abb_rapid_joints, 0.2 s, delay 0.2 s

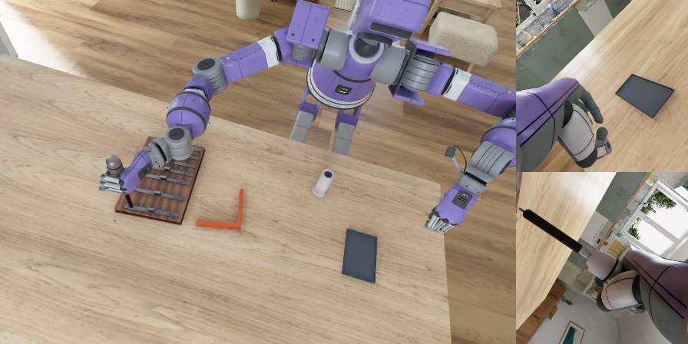R joints 91 55 -52 70 -13 -45 -7, 705 -578 176, 28 -96 -6, 96 28 -4, 0, tips 35 64 102, 20 38 68, 6 37 67, -9 34 62. L joints 147 77 -108 115 84 -56 21, 522 289 143, 0 0 -100, -94 34 0, 1, tips 17 -35 106, 19 -59 108, 6 -44 74, -10 -40 66. Torso joints 294. Base. Camera 1077 -156 902, -59 -5 -81, -26 96 13
T_ROB_R: MoveAbsJ [91.3,55.2,-52.4,70.0,-12.9,-45.4,-6.5], vmax, fine, tool0;
T_ROB_R: g_MoveTo 0.0;
T_ROB_R: Set_thumb [35.2,64.3,102.1];
T_ROB_R: Set_index [19.6,37.9,67.8];
T_ROB_R: Set_middle [5.9,36.7,67.2];
T_ROB_R: Set_ring [-9.5,33.7,61.5];
T_ROB_L: MoveAbsJ [147.0,77.0,-108.2,114.9,83.6,-55.9,20.8], vmax, fine, tool0;
T_ROB_L: g_MoveTo 1.2;
T_ROB_L: Set_thumb [17.4,-35.1,106.4];
T_ROB_L: Set_index [18.7,-59.0,107.6];
T_ROB_L: Set_middle [6.4,-43.7,73.9];
T_ROB_L: Set_ring [-10.3,-40.1,65.9];
Set_torso [294.4];
Set_base [0.0,0.0,0.0];

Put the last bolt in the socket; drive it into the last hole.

T_ROB_R: MoveAbsJ [90.8,55.9,-52.0,69.1,-12.7,-43.9,-6.1], vmax, fine, tool0;
T_ROB_R: Set_thumb [34.8,65.5,101.3];
T_ROB_R: Set_index [21.5,45.9,56.9];
T_ROB_R: Set_middle [5.7,43.9,58.9];
T_ROB_R: Set_ring [-9.8,42.2,55.2];
T_ROB_L: MoveAbsJ [147.0,77.1,-108.2,115.0,83.6,-55.9,20.8], vmax, fine, tool0;
T_ROB_L: g_MoveTo 1.1;
T_ROB_L: Set_thumb [17.6,-35.5,106.4];
T_ROB_L: Set_index [18.8,-58.2,107.6];
T_ROB_L: Set_ring [-10.3,-40.4,65.5];
